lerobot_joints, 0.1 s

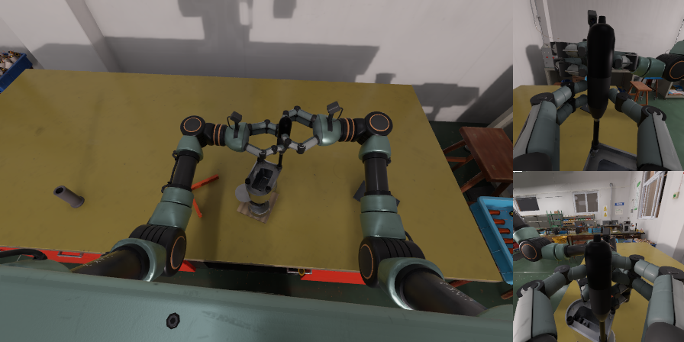R joints 25 1 78 93 -96 13, 525 -15 367, -10 99 0, 99 10 1, 28, tips 0 -22 129, 12 23 130, -12 23 130. L joints 22 -3 75 87 -91 6, 527 -18 322, -4 -100 0, -100 4 -1, 26, tips 0 22 145, 12 -22 146, -12 -22 145. Torso joints 811. Base. Camera 122 7 799, 54 5 -84, 10 -100 0
{"right_j1.pos": 25.2, "right_j2.pos": 1.4, "right_j3.pos": 78.4, "right_j4.pos": 92.6, "right_j5.pos": -96.2, "right_j6.pos": 13.3, "right_grip.pos": 22, "right_thumb_x.pos": 0.0, "right_thumb_y.pos": -22.4, "right_thumb_z.pos": 128.7, "right_index_x.pos": 11.5, "right_index_y.pos": 23.0, "right_index_z.pos": 130.5, "right_middle_x.pos": -11.5, "right_middle_y.pos": 23.0, "right_middle_z.pos": 130.3, "left_j1.pos": 22.0, "left_j2.pos": -2.9, "left_j3.pos": 75.0, "left_j4.pos": 87.3, "left_j5.pos": -91.4, "left_j6.pos": 6.3, "left_grip.pos": 21, "left_thumb_x.pos": 0.0, "left_thumb_y.pos": 21.5, "left_thumb_z.pos": 144.7, "left_index_x.pos": 11.5, "left_index_y.pos": -21.9, "left_index_z.pos": 145.7, "left_middle_x.pos": -11.5, "left_middle_y.pos": -21.9, "left_middle_z.pos": 145.4, "t1.pos": 811.1, "forward.pos": 0.0, "left.pos": 0.0, "turn_left.pos": 0.0}

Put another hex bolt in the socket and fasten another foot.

{"right_j1.pos": 25.0, "right_j2.pos": 1.5, "right_j3.pos": 78.1, "right_j4.pos": 92.6, "right_j5.pos": -96.2, "right_j6.pos": 13.0, "right_grip.pos": 25, "right_thumb_x.pos": 0.0, "right_thumb_y.pos": -23.7, "right_thumb_z.pos": 128.6, "right_index_x.pos": 11.5, "right_index_y.pos": 24.3, "right_index_z.pos": 130.3, "right_middle_x.pos": -11.5, "right_middle_y.pos": 24.3, "right_middle_z.pos": 130.2, "left_j1.pos": 21.9, "left_j2.pos": -2.9, "left_j3.pos": 75.1, "left_j4.pos": 87.2, "left_j5.pos": -91.4, "left_j6.pos": 6.3, "left_grip.pos": 9, "left_thumb_x.pos": 0.0, "left_thumb_y.pos": -1.0, "left_thumb_z.pos": 134.6, "left_index_x.pos": 11.5, "left_index_y.pos": -4.1, "left_index_z.pos": 139.7, "left_middle_x.pos": -11.5, "left_middle_y.pos": -6.1, "left_middle_z.pos": 140.3, "t1.pos": 810.8, "forward.pos": 0.0, "left.pos": 0.2, "turn_left.pos": 0.0}
